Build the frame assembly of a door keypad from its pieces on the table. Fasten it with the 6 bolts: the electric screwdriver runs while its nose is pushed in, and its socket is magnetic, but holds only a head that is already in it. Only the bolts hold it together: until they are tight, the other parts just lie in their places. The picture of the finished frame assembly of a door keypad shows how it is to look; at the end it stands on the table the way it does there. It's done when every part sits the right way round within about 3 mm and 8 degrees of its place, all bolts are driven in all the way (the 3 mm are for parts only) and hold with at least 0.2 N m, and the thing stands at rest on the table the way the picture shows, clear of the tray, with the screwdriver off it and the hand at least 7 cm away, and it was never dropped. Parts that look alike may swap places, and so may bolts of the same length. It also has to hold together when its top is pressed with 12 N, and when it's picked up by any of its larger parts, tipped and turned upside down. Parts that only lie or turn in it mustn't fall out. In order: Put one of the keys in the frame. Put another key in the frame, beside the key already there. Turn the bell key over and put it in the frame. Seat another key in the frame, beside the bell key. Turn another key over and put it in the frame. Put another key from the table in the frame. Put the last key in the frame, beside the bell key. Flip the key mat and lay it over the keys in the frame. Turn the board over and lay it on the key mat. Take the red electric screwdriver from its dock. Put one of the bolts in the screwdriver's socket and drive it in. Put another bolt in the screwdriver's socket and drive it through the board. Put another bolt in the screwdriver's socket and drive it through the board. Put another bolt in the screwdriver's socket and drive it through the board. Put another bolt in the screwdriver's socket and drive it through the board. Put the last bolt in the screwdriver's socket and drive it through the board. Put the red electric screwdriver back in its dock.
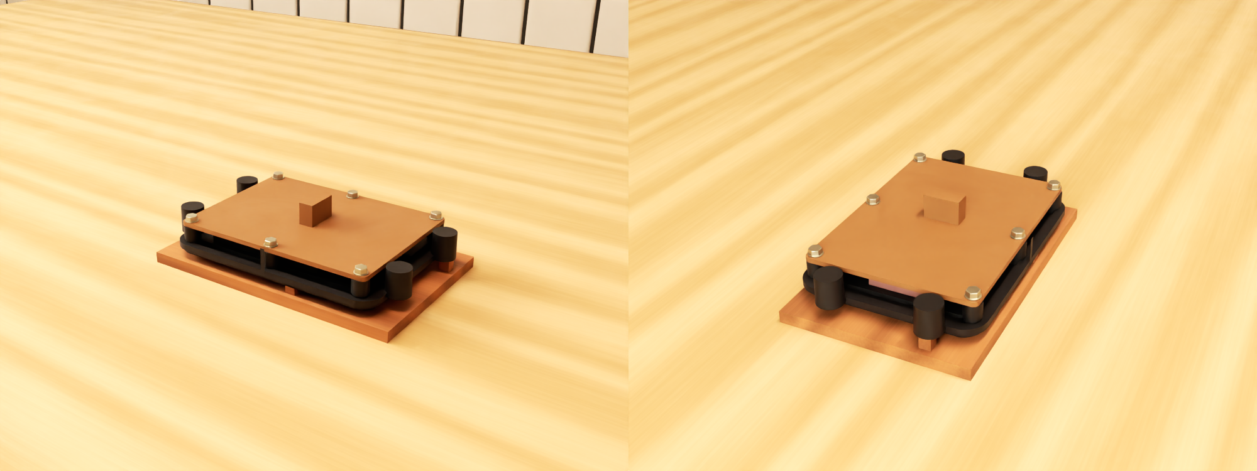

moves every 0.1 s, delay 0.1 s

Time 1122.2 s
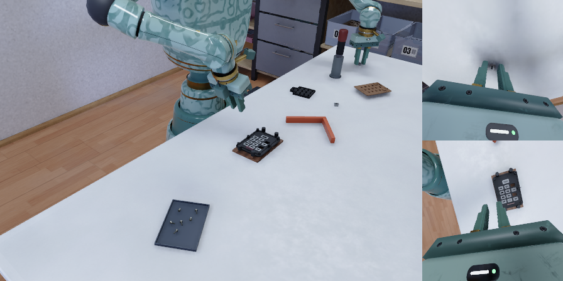C534 R520638500528590532575500434018e437564493 L662669656499600500401499483022e613572688

R500500500
hold
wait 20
L500499500500500500493
hold
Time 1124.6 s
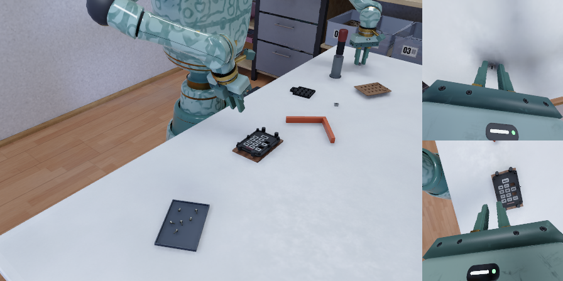C534 R520638500528591532575500434018e437564493 L662669656499600500401499483022e613572688

hold
hold
L500500500500500500497
hold
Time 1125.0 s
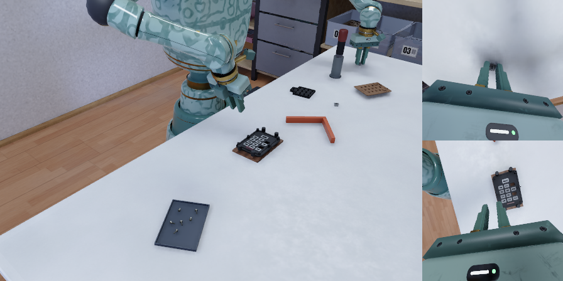C534 R520638500528591532575500434018e437564493 L662669656499600500401499483015e613571688

L500500500500500500494
hold
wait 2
L499498500
L499495501
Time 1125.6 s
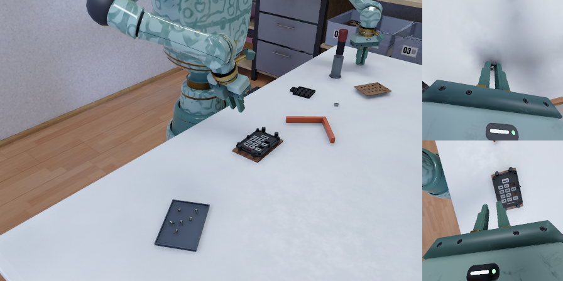C534 R520638500528591532575500434018e437564493 L662669656499600500401499483011e613572688

L499489501
L499480500500501500500
L499470499500503500500
L498461498500506501500
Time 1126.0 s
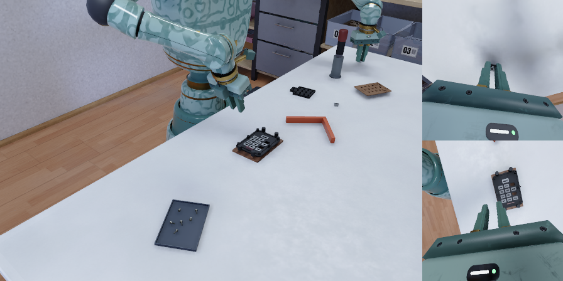C534 R520638500528591532575500434018e437564493 L662665656500600500401500484011e612569691

L497454497500510501500
L497449496500513501500
L496446496500515502500
L496445496500516502500
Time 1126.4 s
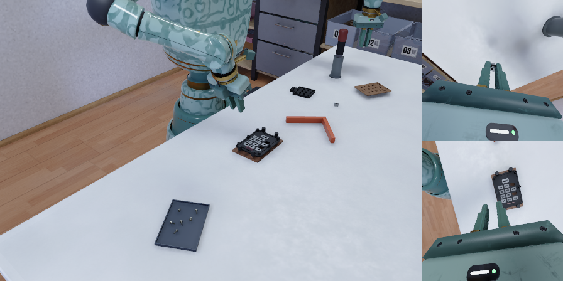C534 R520638500528591532575500434018e437564493 L661646655500600499400500498011e610562697

L495446495500517502500
L494450492500517502500
L492457487500517502500
L486468479500517502500
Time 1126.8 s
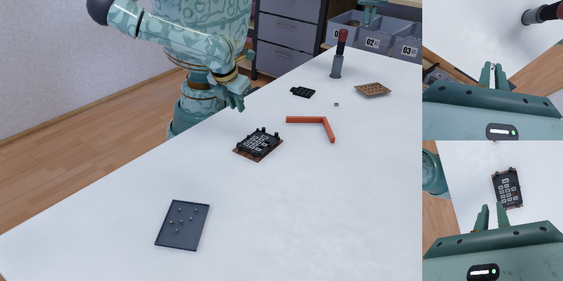C534 R520638500528591532575500434018e437564493 L659626653498600499402498519011e607557701

L480478471499517501500
L474488463499516501500
L470495459499516502500e509494486
L468498458499517502500
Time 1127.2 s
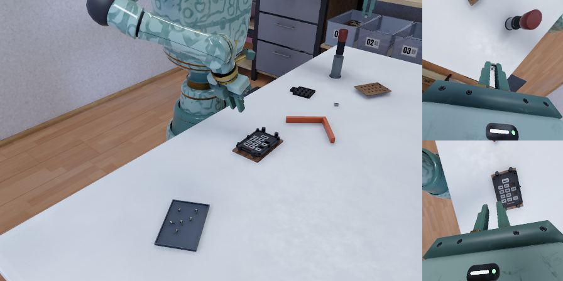C534 R520638500528591532575500434018e437564493 L653613644497600499409497542011e609555699

L468499458498516501500
L468500457498516501500
L469499456498516502500
L468499455498517502500e513494469
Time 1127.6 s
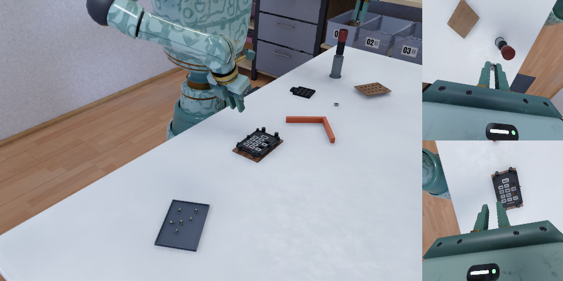C534 R520638500528591532575500434018e437564493 L638613623495600499424497565011e614553690

L468500455498517501500
L468500456498516501500
L467500456498516501500
L466500456498516501500
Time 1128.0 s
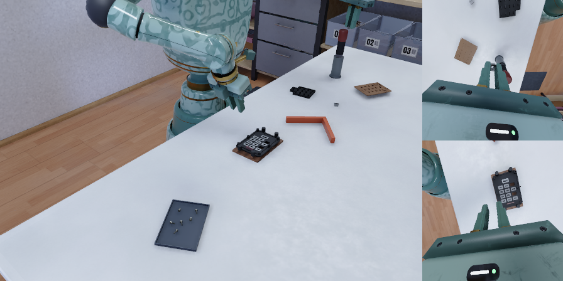C534 R520638500528591532575500434018e437565493 L626613606493600499440496580011e619551676

L466500456498516501500
L468499456497516501500
L469499456497516501500
L468499457497517501500
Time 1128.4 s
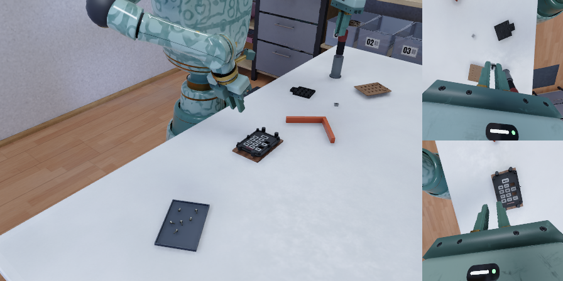C534 R520638500528591532575500434018e437565493 L612613587491600499461498592011e621551658

L468499457497517501500
L468500456497516501500
L468500456497516501500
L468499456497516501500
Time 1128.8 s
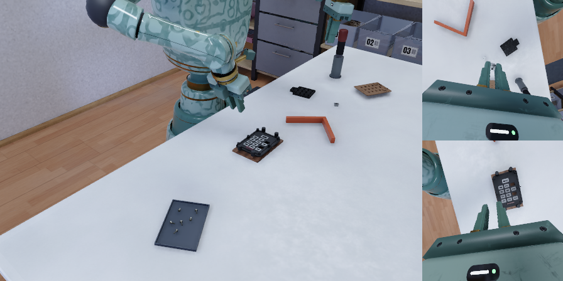C534 R520638500528591532575500434018e437565493 L598613569489599498485500599011e619551638

L469500456497516501500
L471504458497516501500
L474511462497516501500
L479521469496516500500
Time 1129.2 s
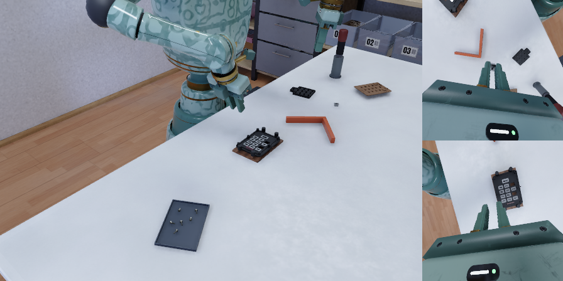C534 R520638500528591532575500434018e437565493 L583614548487599498512504599011e611552618

L483531475496516500500
L488541482496516501500
L492548486497516501500
L493550488497516500500
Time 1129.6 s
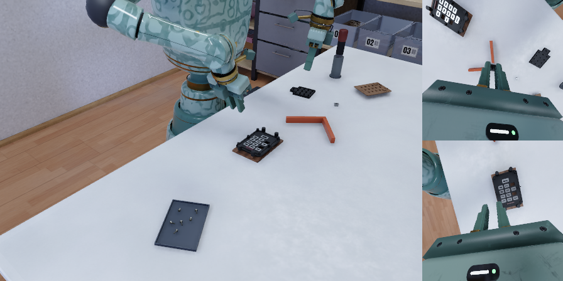C534 R520638500528591532575500434018e437565493 L575626537485599497535508593011e603560607

L493549488496516500500
L494545489496514500500
L495538492497511500500
L497527495498508499500
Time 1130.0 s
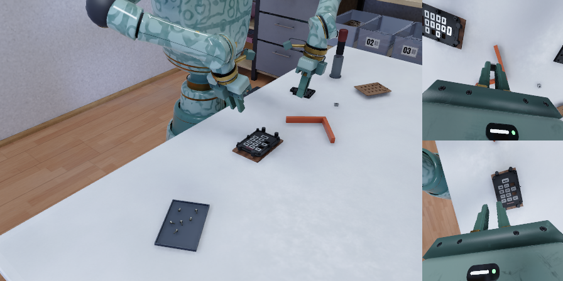C534 R520638500528591532575500434018e437565493 L572646531483599497555512582011e596572601

L499516498499505499500
L500507500499502500500
hold
hold
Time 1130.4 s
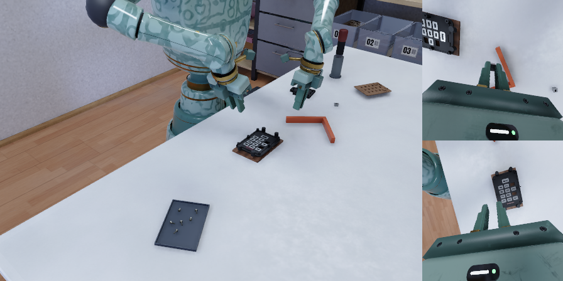C534 R520638500528591532575500434018e437565493 L570654530483599496562513577011e593577599

hold
hold
B500499500
B500493500
B500484500
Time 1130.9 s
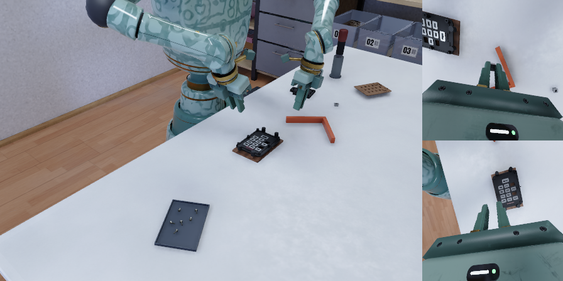C534 R520638500528591532575500434018e437565493 L570654530483598496562514577011e593577599

B500474500
B500465500
B500458500
B500453500
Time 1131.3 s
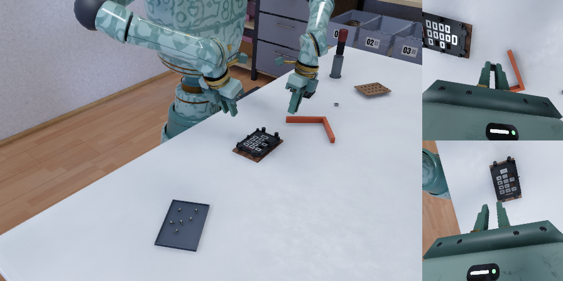C534 R514638494528591532575500434018e430565485 L565654524483598496562514577011e586577592

B500451500
B500451500
B500454500
B500459500
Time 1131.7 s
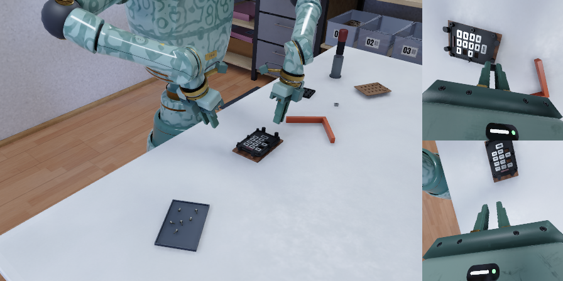C534 R499638477528591532575500434018e416565470 L550654507483598496562514577011e572577576

B500466500
B500475500
B500485500
hold
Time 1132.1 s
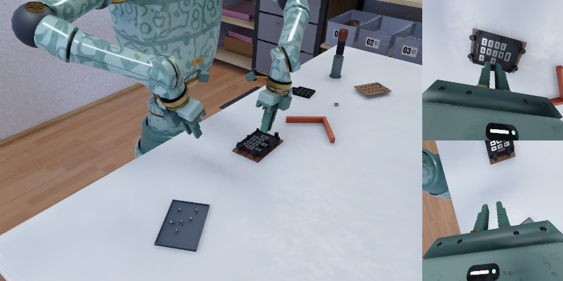C534 R489638466528590532575500434018e407565459 L540655496483599496562514577011e563577565

hold
hold
hold
hold
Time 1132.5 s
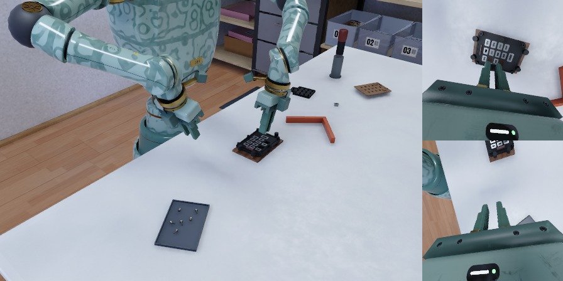C534 R489638465528591532575500434018e406565458 L540654495483598496562514577011e562577564

hold
hold
hold
hold
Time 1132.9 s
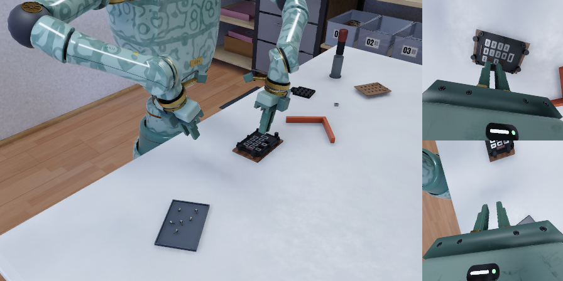C534 R489638465528591532575500434018e406565458 L539654495483598496562514577011e562577564

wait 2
L500500500
L499503500
L498508499
L497512496
L496514495
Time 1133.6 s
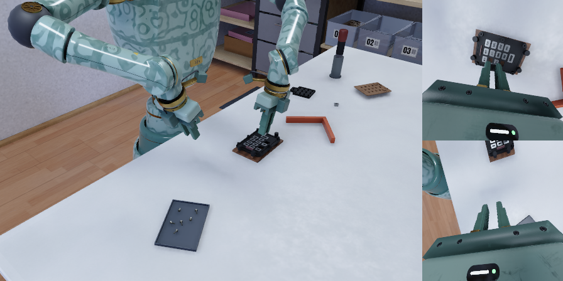C534 R489638465528591532575500434018e406565458 L539656495483598496562514577011e561578564

L496512496
L498507498
L499503499
hold
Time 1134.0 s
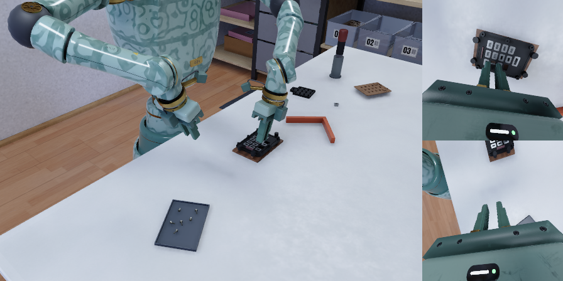C534 R489638465528591532575500434018e406565458 L538661493483598496562514577011e557581562

hold
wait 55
L500500500
L500501500
L499502500
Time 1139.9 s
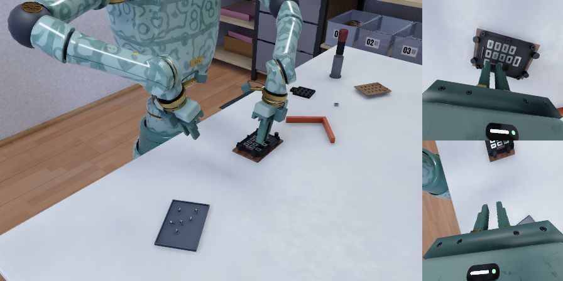C534 R489638465528591532575500434018e406565458 L538662493483598496562514577011e556581562

L499503500
L500504500
L500504500
L499504500
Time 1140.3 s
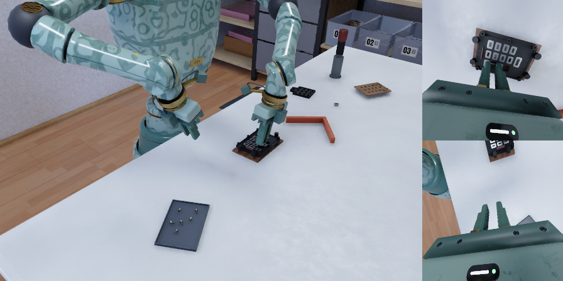C534 R489638465528591532575500434018e406565458 L538663492483598496562514577011e556582562

L499503501
L499502501
L500502500
L500503500
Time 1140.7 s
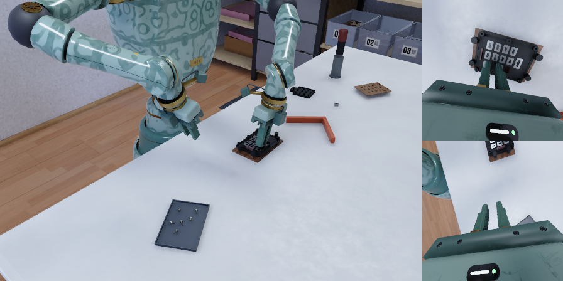C534 R489638465528591532575500434018e406565458 L538665492483598496562514577011e555583561

L500503500
hold
L500499500
hold
hold
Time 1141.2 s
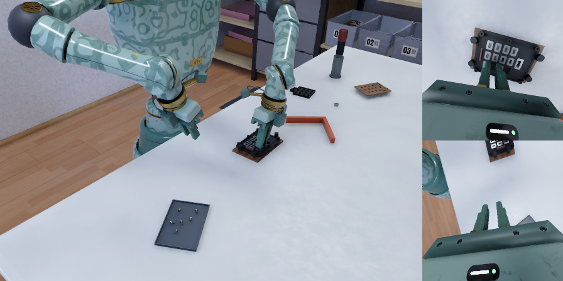C534 R489638465528591532575500434018e406565458 L538665492483598496562514577011e554584561

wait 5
L501500500
L502500501
L502500501
L502501501
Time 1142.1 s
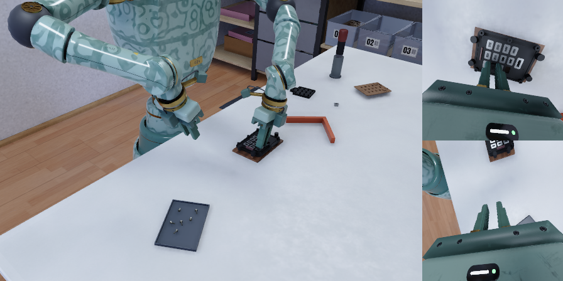C534 R489638465528591532575500434018e406565458 L538665492483598496562514577011e554584561

L502501500501500498500
L501501500502500495500
L501502501502500492500
L501502500502500491500
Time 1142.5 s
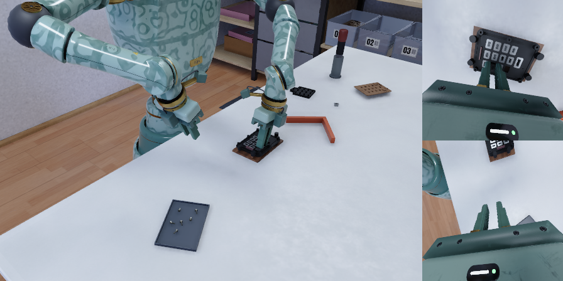C534 R488638465528591532575500434018e406565458 L538666492486599497562511577011e553583560

L500502500502500491500
L500501500502500493500
L500501500501500496500
hold
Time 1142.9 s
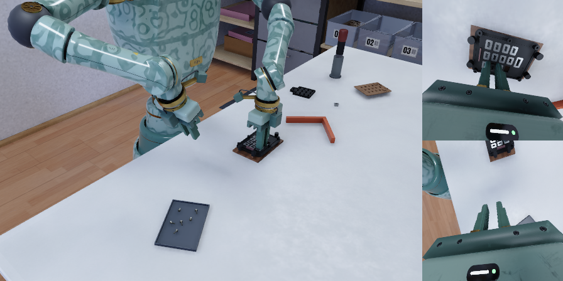C534 R489638465528591532575500434018e406565458 L538666492498600501563501577011e550582557

hold
hold
hold
L500500500500500500514
L500500500500500500505
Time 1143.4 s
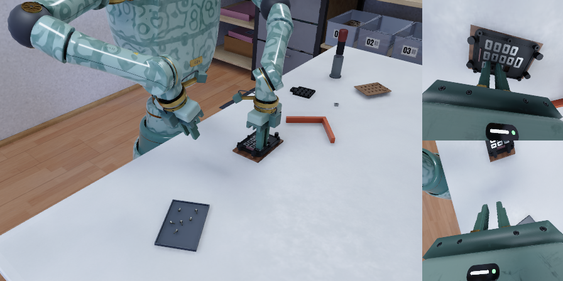C534 R489638465528591532575500434018e406565458 L538666492499600501563500578011e549582557

hold
L500500501
hold
L500497501
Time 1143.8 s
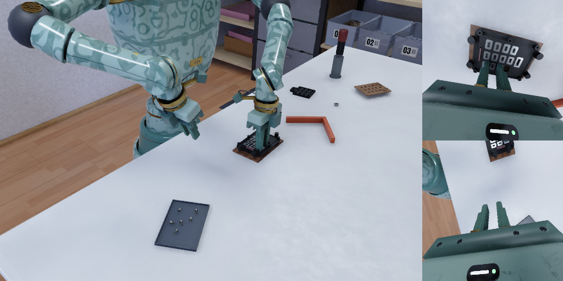C534 R489638465528591532575500434018e406565458 L538666492499600501563500578016e549582557

L500493500
L500486500
L500483500
L500485500
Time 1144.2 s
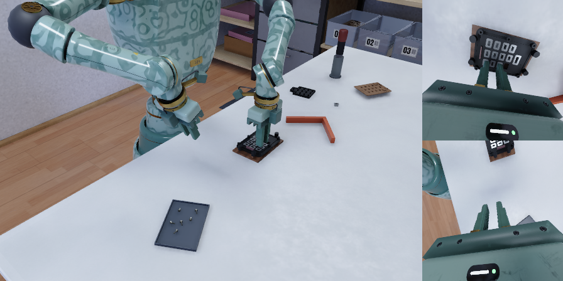C534 R489638465528591532575500434018e406565458 L538663492499600501563500578016e551580557

L499489500
hold
hold
hold
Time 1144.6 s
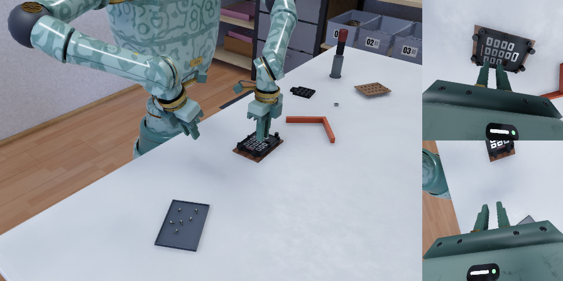C534 R489638465528591532575500434018e406565458 L538659492499600501563500578016e552577557

hold
L500499501
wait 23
L501499502
L505497505500498500500
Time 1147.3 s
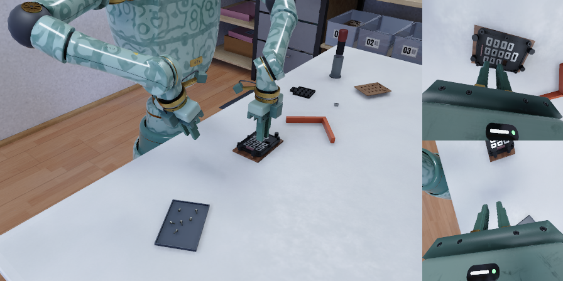C534 R489638465528591532575500434018e406565458 L538659492499600501563500578016e553577558

L511496510500494500534
L519497518500488500500
L527498525500482499500
L533498531500476499500
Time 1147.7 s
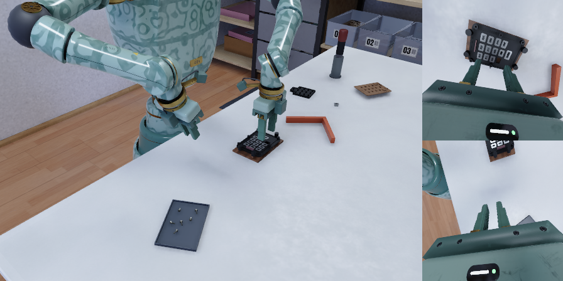C534 R489638465528590532575500434018e406565458 L543658497499600501556500583050e559575561

L536498535500472500500
L538499535500470500500
L538500535500470500500
L538500534501470500500
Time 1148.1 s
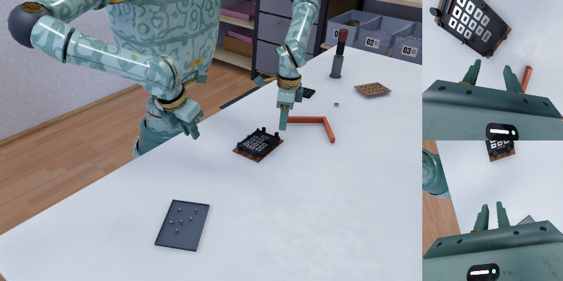C534 R489638465528590532575500434018e406565458 L558657510500600500519500598050e573573575

L539499535501469500500
L539498536500469500500e519502539
L538498536500470500500
L537499535501470500500
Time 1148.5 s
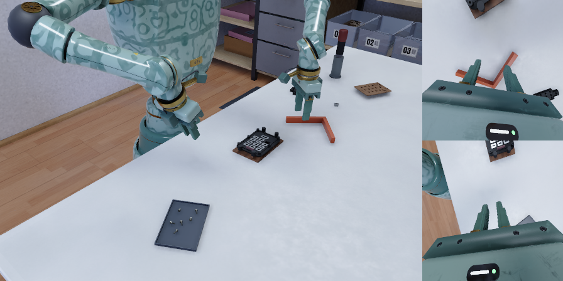C534 R489638465528590532575500434018e406565458 L575657525500600500474500597050e582573591

L537500533501470500500
L538500533500469500500
L538501534500470499500
L538504533500473499500
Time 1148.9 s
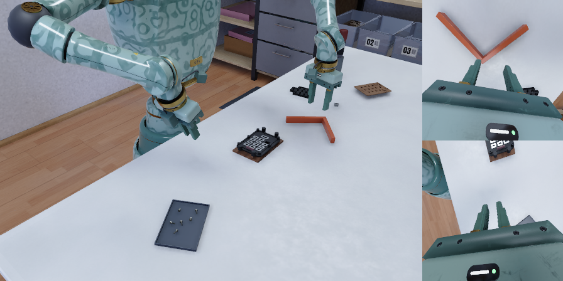C534 R489638465528590532575500434018e406565458 L591656540500600500434499575050e587573606

L534507530500478500500
L528510525500484500500
L522511519500490500500
L514510513500495500500
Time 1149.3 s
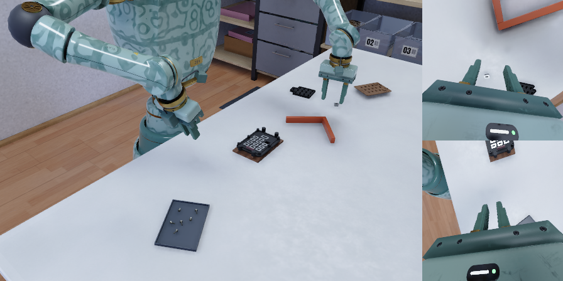C534 R489638465528591532575500434018e406565458 L605659552500600500413500549050e588575616

L508507507
hold
hold
hold
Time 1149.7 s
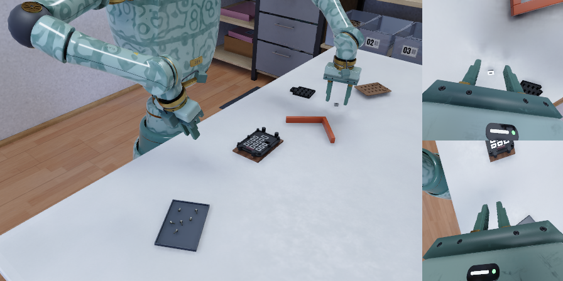C534 R489638465528591532575500434018e406565458 L609663556499600500411499545050e588576617

hold
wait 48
L500500501500501499472
L500500501500504499500
L500500502500507500500
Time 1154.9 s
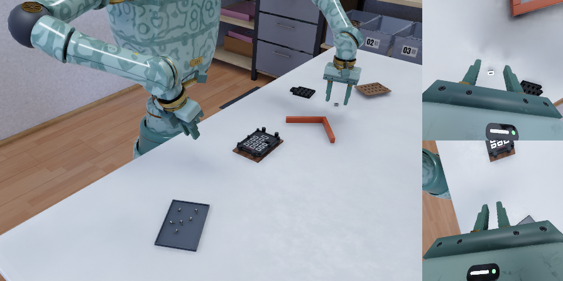C534 R489638465528591532575500434018e406565458 L609663556500600500411500545050e588576617

L501500504500514500500
L502501505500520500500
L502502507500526500500
L503502508500530500500
